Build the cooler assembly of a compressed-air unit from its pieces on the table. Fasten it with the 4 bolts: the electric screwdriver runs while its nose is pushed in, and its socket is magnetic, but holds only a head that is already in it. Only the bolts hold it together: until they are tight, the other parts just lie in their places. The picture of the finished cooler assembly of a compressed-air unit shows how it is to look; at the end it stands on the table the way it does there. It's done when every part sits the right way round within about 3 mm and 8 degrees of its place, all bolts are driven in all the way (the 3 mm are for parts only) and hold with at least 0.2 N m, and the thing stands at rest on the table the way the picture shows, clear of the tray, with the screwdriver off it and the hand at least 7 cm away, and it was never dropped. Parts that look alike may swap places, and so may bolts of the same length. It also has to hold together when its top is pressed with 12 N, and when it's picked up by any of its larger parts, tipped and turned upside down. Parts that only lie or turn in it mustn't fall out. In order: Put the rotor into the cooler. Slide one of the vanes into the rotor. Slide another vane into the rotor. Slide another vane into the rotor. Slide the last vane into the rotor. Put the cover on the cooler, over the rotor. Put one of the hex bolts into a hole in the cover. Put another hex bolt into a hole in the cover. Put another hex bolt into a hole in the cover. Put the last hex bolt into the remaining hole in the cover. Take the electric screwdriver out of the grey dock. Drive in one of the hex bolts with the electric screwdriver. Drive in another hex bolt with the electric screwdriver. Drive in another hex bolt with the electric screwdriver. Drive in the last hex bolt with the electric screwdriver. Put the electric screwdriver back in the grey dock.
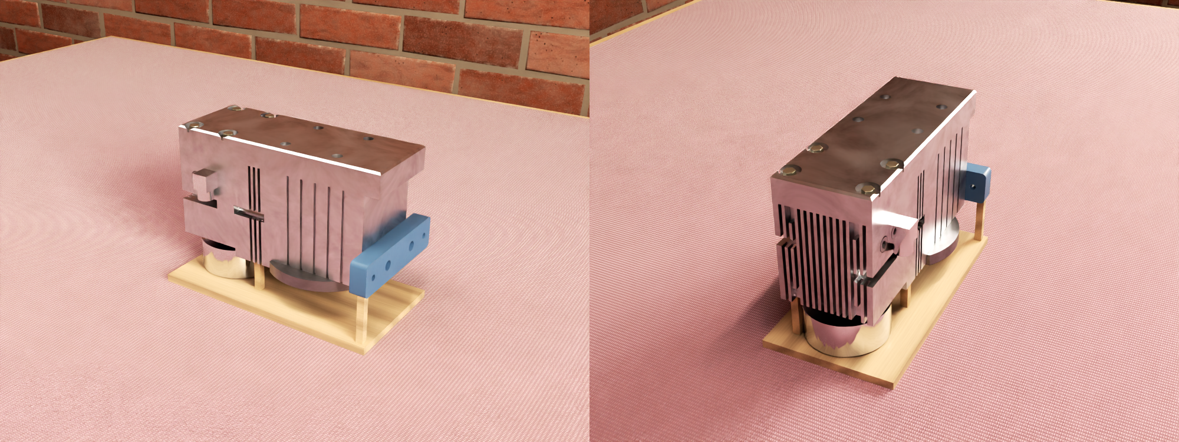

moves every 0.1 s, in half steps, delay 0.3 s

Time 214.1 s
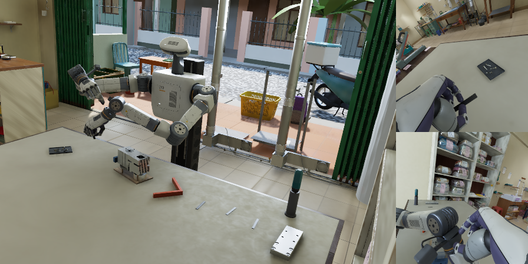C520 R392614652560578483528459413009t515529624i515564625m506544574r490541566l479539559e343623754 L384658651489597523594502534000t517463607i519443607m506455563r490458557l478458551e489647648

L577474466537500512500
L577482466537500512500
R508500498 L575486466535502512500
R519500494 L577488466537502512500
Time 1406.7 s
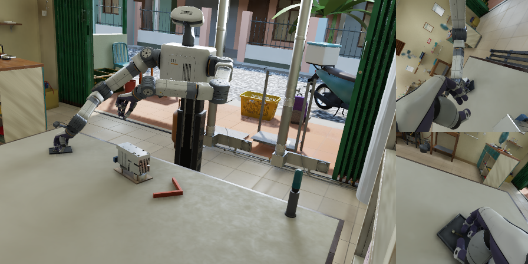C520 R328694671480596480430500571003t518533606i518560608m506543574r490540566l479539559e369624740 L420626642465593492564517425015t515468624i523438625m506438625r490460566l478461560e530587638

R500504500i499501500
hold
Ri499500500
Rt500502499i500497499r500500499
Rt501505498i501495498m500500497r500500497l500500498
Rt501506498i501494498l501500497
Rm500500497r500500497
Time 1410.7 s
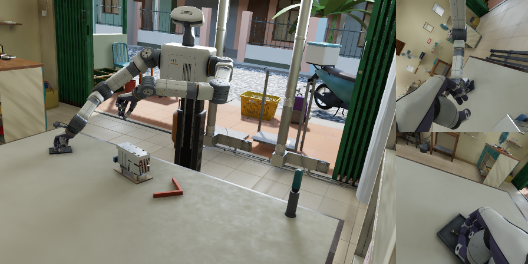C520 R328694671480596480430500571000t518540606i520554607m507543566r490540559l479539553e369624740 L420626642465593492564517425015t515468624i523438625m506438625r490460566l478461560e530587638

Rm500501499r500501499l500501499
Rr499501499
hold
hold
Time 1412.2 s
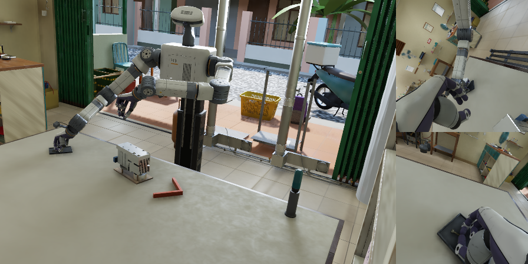C520 R328694671480596480430500571000t518540605i520553607m507545563r490543556l478542551e375631740 L420626642465593492564517425015t515468624i523438625m506438625r490460566l478461560e530587638

R504468499495492497500m500500502r500499501 L500504500
R506464498490486495500r500499502l501499502 L498504501
R508460500485478492500m500500502 L498506501
R510460499483472491500 L496506501
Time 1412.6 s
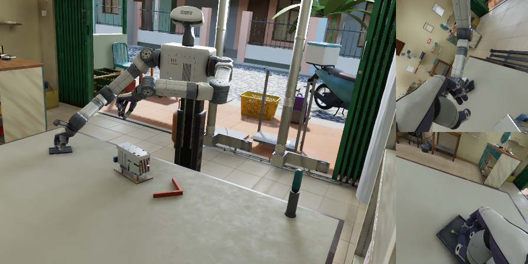C520 R328690671482596478427502569000t518540606i519554608m507545564r490543556l478542551e374630743 L420627642465593492564517425015t515468624i523438625m506438625r490460566l478461560e530587638

R512460498482470489500 L496508499
R513462496480468489500 L498506499
R511462495480468489500 L498506499
R511462496480468489500e473462556 L498506501
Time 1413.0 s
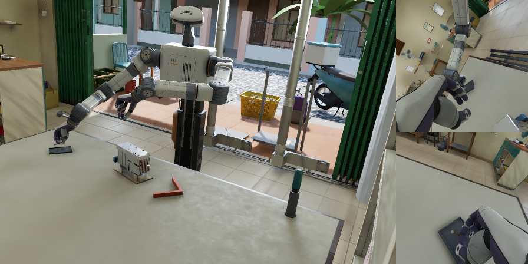C520 R331682670493593465417514554000t518540606i519554608m507545565r490542558l479541553e369626755 L419628642465593492564517426015t515468624i523438625m506438625r490460566l478461560e529588638

R512460498479468487500 L498508501
R512460498479468487500 L498508499
R511460496479468487500 L498508499
R513462496480468489500 L498506499
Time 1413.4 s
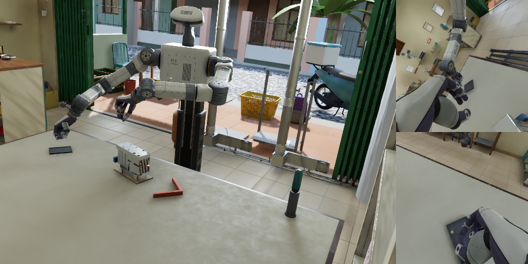C520 R333675669507588454409525534000t518540606i519554608m507545565r490542558l479541553e365622763 L419629642465593492564517425015t515468624i523438625m506438625r490460566l478461560e529588639

R513462496480468489500 L498506499
R513464496480466489500 L498506499
R515466495479468487500 L496508501
R521472494479468487500 L496508501
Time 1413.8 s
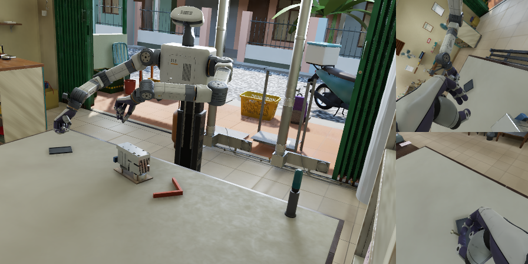C520 R338665667528578445407537505000t518540606i519554608m507545565r490542558l479541553e360611775 L419631641465593492564517426015t515468624i523438625m506438625r490460566l478461560e528589639

R530478489480468489500 L498508499
R539486484480468489500 L499506498
R549490481480468489500 L498506499
R557494480479468487500 L498508499
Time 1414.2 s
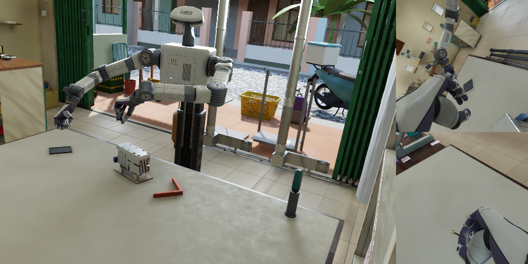C520 R342659666545569443411542481000t518540606i519554608m507545565r490542558l479541553e359606779 L418632642465593492564517425015t515468624i523438625m506438625r490460566l478461560e528590639

R559496480479468487500 L498508499
R558498478479468487500 L498508499
R558498476480468489500 L498508501
R559496475478466490500 L498508501
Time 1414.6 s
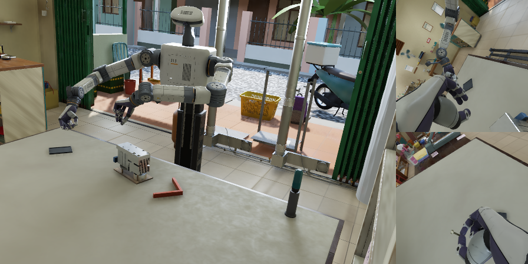C520 R355657662565555447424544452000t518540606i519554608m507545565r490542558l479541553e360608780 L417634641465593492564517425015t515468624i523438625m506438625r490460566l478461560e527591640

R559494475478466490500 L498506501
R560494477480468489500 L498506499
R562494477480468489500
R563494474480468489500 L499502498
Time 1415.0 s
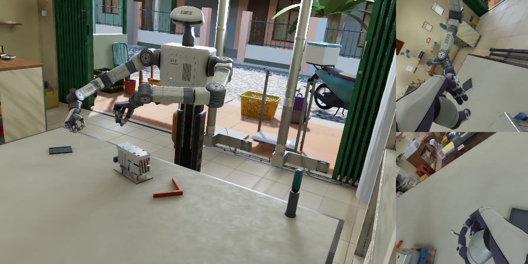C520 R366656658578543456439542433000t518540606i519554608m507545565r490542558l479541553e363615777 L417635641465593492564517426015t515468624i523438625m506438625r490460566l478461560e527592640

R561494473480468489500 L500502500
R559496475482468489500
R559494475479468487500
R563494474479468487500
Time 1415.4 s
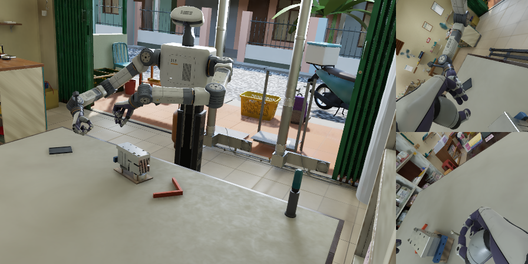C520 R379654653590531470460534415000t517540606i519554608m507545565r490542558l479541553e369626769 L417636641465593492564517425015t515468624i523438625m506438625r490460566l478461560e526592640

R565494474480468489500
R563494474480468489500
R563494474480468489500
R563492472480468489500
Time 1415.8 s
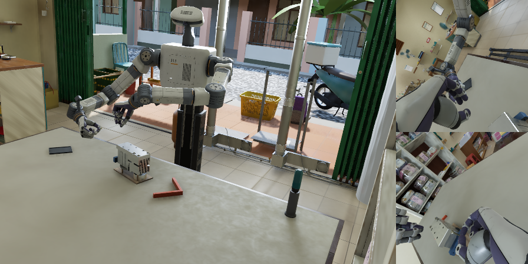C520 R392652649597520488483524404000t517540606i519554608m507545565r490542558l479541553e375633757 L417636641465593492564517425015t515468624i523438625m506438625r490460566l478461560e526592640

R559492474483468491500
R551492476485472492500
R540494481488478493500
R530496489490486495500
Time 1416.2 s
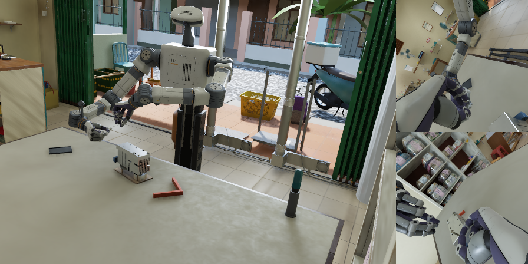C520 R405650644599512508507510401000t517540606i519554608m507545565r490542558l479541553e382637743 L417636641465593492564517425015t515468624i523438625m506438625r490460566l478461560e526592640

R517498493493492496500
R506498498498496499500 L500500500
R500500500
hold
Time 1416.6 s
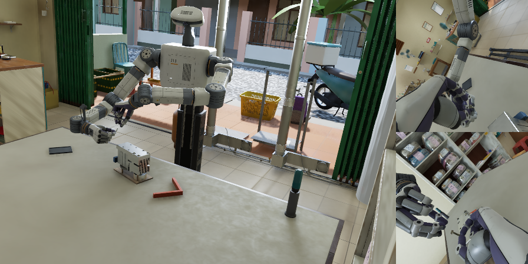C520 R414649641597509521522500402000t517540606i519554608m507545565r490542558l479541553e387637731 L417636641465593492564517425015t515468624i523438625m506438625r490460566l478461560e526592640

hold
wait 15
Rt501502499
hold
hold
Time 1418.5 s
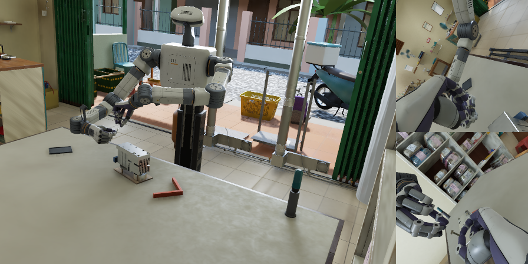C520 R413649641597509522522500402000t517540606i519554608m507545565r490542558l479541553e387637730 L417636641465593492564517425015t515468624i523438625m506438625r490460566l478461560e526592640

hold
hold
hold
hold
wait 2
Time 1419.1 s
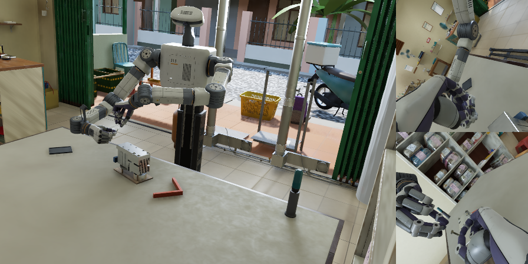C520 R414649641597509522522500402000t518540606i519554608m507545565r490542558l479541553e387637730 L417636641465593492564517425015t515468624i523438625m506438625r490460566l478461560e526592640

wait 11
L500502500501500502500
L500508500500500506500
L498516501499500511500
L496524499500500513500
L494528500500500513500
L492526500501500510500e504522507
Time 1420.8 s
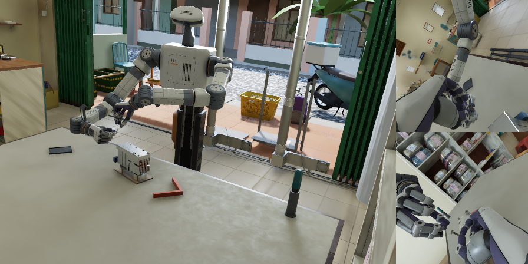C520 R413649641597509522522500402000t518540606i519554608m507545565r490542558l479541553e387637730 L417637641462592492564520425015t515468624i523438625m506438625r490460566l478461560e527595640

L492520500
L494514500
Rt500502499 L496508499
hold
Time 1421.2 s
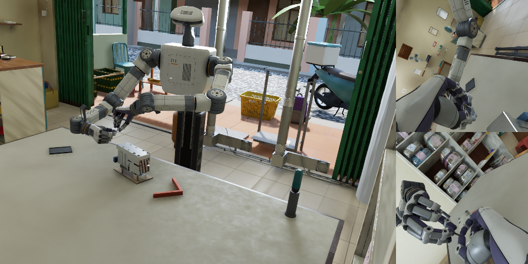C520 R414649641597509522522500402000t518540606i519554608m507545565r490542558l479541553e387637730 L415642641456589492562524425015t515468624i523438625m506438625r490460566l478461560e528600642

hold
Lt500496500i500504500m500505500
Ri501497498 Lt500495500
Li500504500m500505500
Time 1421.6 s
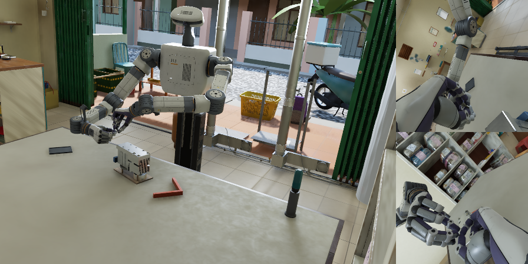C520 R413649641597509522522500402000t518540606i519554608m507545565r490542558l479541553e387637730 L414643641456589492562524426015t515468624i523438625m506438625r490460566l478461560e527600642

Lt499500500i500501500m500501500
Lt499500500m500501500r500500499l501500499
Ri500498499 Lt500499500r500500498
hold
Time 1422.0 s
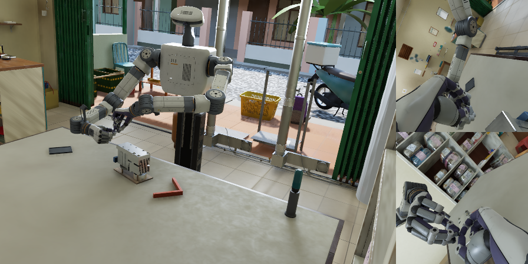C520 R413649641597509522522500402000t518540606i519553607m507545566r490542558l479541553e387637730 L414643641456589492562524425006t516464624i523442625m506443625r490460566l478461560e527600642

Li500501500l500500499
Lm500501500
hold
hold
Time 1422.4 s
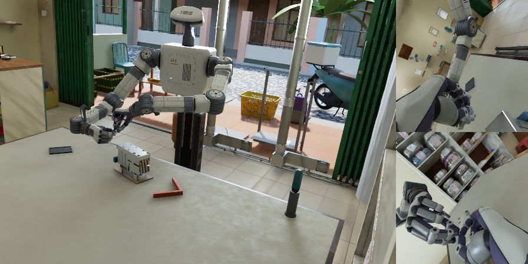C520 R413649641597509522522500402000t518540606i519553607m507545566r490542558l479541553e387637730 L414643641456589492562524425005t515463624i523442625m506444625r490460565l479461558e527600642

Lt500499500i500501500
hold
Lm500501500
hold
Li500501500m499500500r500500502l500500502
Lm500499500
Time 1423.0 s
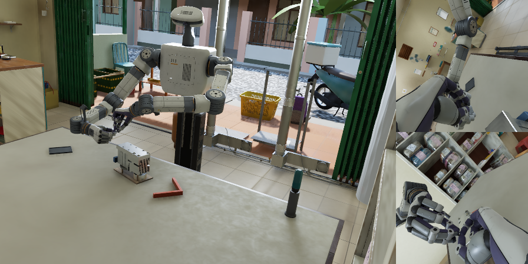C520 R414649641597509522522500402000t518540606i519553607m507545566r490542558l479541553e387637730 L414643641456589492562524425003t515462624i523443625m506444625r490460565l479461558e527600642

Lr500500501
hold
hold
hold
hold
Rt500503499
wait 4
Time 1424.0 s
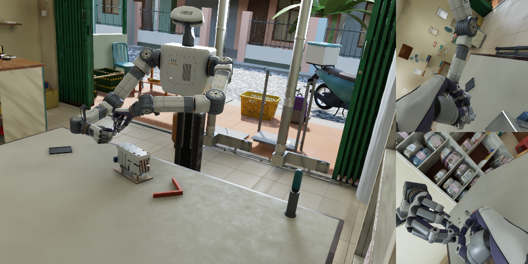C520 R413649641597509522522500402000t518540606i519554608m507545566r490542558l479541553e387637730 L414643641456589492562524425003t515462624i523444625m506444625r490460566l479461560e527600642

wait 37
Rt500501499i500499499
Rt500499500i500501500
Rt500497500i500503500
Rt500495501i500505500
Rt500493501i499508500m500499503r500500502l500500502
Rt500494501m500499505l500498503
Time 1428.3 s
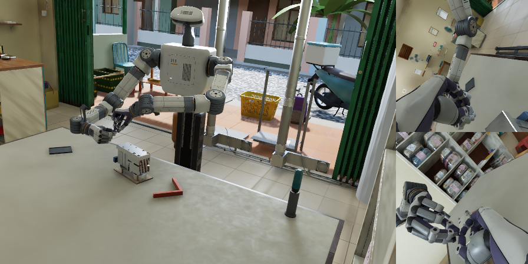C520 R413649641597509522522500402000t518540606i519554607m507545566r490542558l479541553e387637730 L414643641456589492562524425003t515462624i523444625m506444625r490460566l479461560e527600642

Rt500496500m500500506l501498503
Rm500500505r500500502l501498503
R498500499l500500502
R495500497m499500502r500500502l500500502
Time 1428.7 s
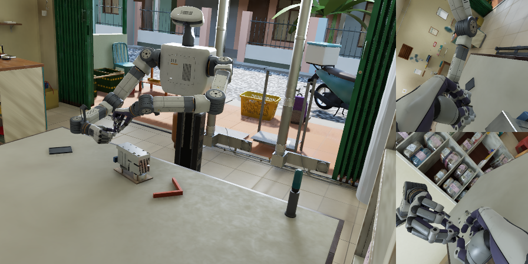C520 R414649641597509522522500402006t517532607i518562607m507544569r490542560l479539555e387637730 L414643641456589492562524425003t515462624i523444625m506444625r490460566l479461560e527600642

R484498495r500500502
R469496493r500500502l500500502
R455496491r500500502
R451496490
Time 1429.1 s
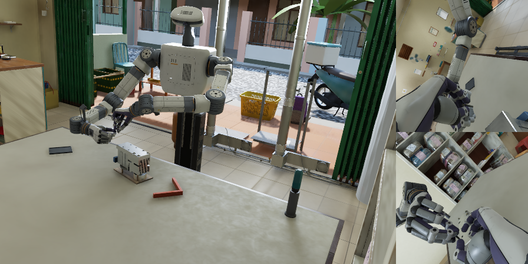C520 R413649641597509522522501402007t517531607i518563608m506544573r490542562l479538557e387637730 L414643641456589492562524425003t515462624i523444625m506444625r490460566l479461560e527600642

R460496491r500499501
R474498496
R487498498r500499501
Rr500499501
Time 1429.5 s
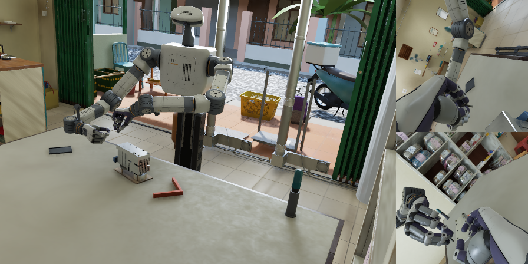C520 R405648639597509522522500402007t517531607i518563608m506544574r490542565l478538559e385633725 L414643641456589492562524425003t515462624i523444625m506444625r490460566l479461560e527600642

R500500500
hold
hold
hold
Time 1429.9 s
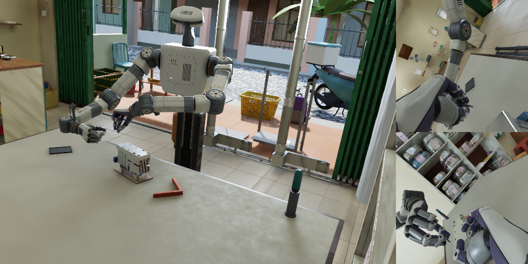C520 R401648638597509522522500402007t517531607i518563608m506544574r490540566l479538559e384631723 L414643641456589492562524425003t515462624i523444625m506444625r490460566l479461560e527600642

hold
hold
hold
hold
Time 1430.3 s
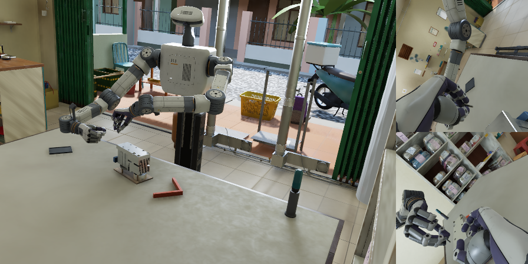C520 R401648638597509522522500402007t517531607i518563608m506544574r490540566l479538559e384631723 L414643641456589492562524425003t515462624i523444625m506444625r490460566l479461560e527600642

hold
hold
hold
hold
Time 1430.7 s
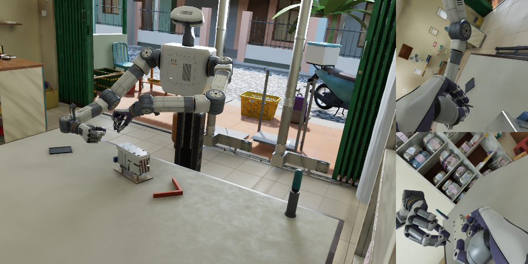C520 R401648638597509522522500402007t517531607i518563608m506544574r490540566l479538559e384631723 L414643641456589492562524425003t515462624i523444625m506444625r490460566l479461560e527600642

hold
hold
hold
hold
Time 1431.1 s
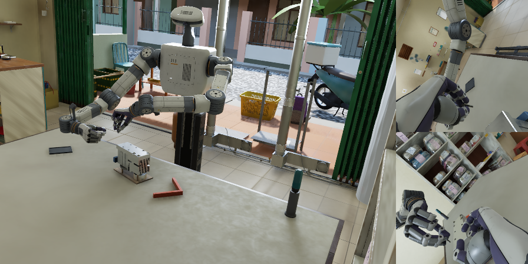C520 R401648638597509522522500402007t517531607i518563608m506544574r490540566l479538559e384631723 L414643641456589492562524425003t515462624i523444625m506444625r490460566l479461560e527600642

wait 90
L502500499500498500500
L505500496498494501500
L512500492499488502500
L521498487499482502500
L532500482499474502500
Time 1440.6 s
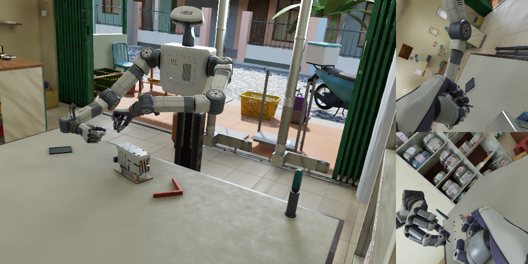C520 R401648638597509522522500402007t517531607i518563608m506544574r490540566l479538559e384631723 L414643641456589492562524426003t515462624i523444625m506444625r490460566l479461560e527600642

L541500477497466503500
L547502475495462504500
L550504472495462504500
L551506470497462503500
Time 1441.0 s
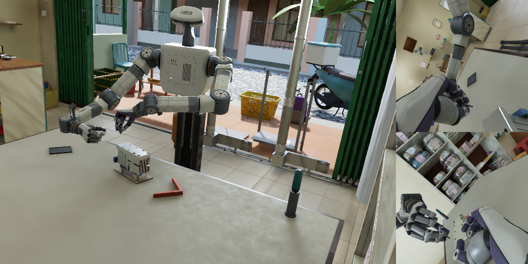C520 R401648638597509522522500402007t517531607i518563608m506544574r490540566l479538559e384631723 L418643638456588485571524434003t515462624i523444625m506444625r490460566l479461560e535599641

L554510471497462505500
L554510471497462505500
L552510472497462503500
L550510466497462503500
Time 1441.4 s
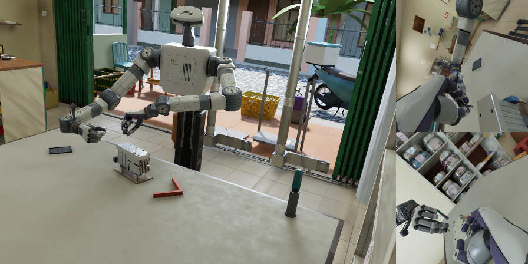C520 R401648638597509522522500402007t517531607i518563608m506544574r490540566l479538559e384631723 L429644632460587471586524454003t515462624i523444625m506444625r490460566l479461560e548593639

L548512466495462504500
L545514469495466504500
L537518476497472503500
L526520482499480502500
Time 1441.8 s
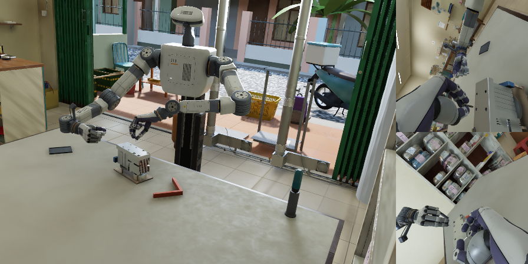C520 R401648638597509522522500402007t517531607i518563608m506544574r490540566l479538559e384631723 L441646624468585458595527482003t515462624i523444625m506444625r490460566l479461560e562604646

L516524491498488501500
L509524495
L504518499
L500512500
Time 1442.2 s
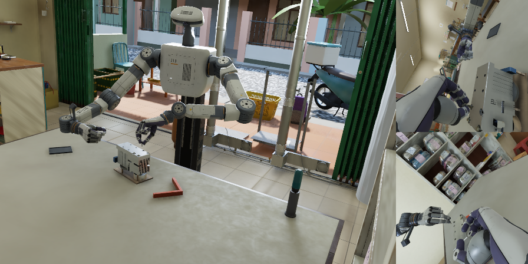C520 R401648638597509522522500402007t517531607i518563608m506544574r490540566l479538559e384631723 L448649620474583451596529497003t515462624i523444625m506444625r490460566l479461560e565611650

hold
hold
hold
hold
